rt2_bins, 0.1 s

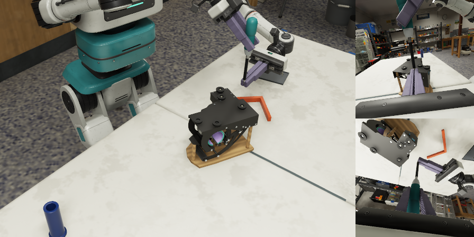R 516 199 328, 66 26 -71, -37 93 0, 29. L 507 206 178, 17 -97 -16, -98 -17 0, 2. Base. Camera 1258 -737 971, -59 51 -63, 64 77 2

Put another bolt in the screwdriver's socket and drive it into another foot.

0 128 128 126 128 128 128 255 128 128 128 128 128 128 254 128 128 128
